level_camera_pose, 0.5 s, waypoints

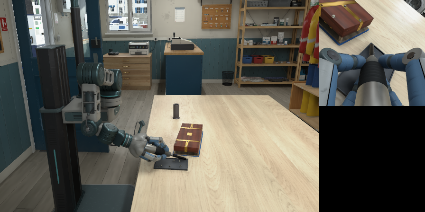R 10 566 1103, 89 44 13, 4 21 -98, 24, tips 0 -27 155, 28 0 156, 0 16 156, -15 0 156. Base. Camera 1374, 0 30 95, 100 1 0
R503642526589544513504521402024t500500500i500500500m500500500r500500500 B500500500

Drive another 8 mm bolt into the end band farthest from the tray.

R503641526589544513513501401009t500528485i460489474m499469477r534490475
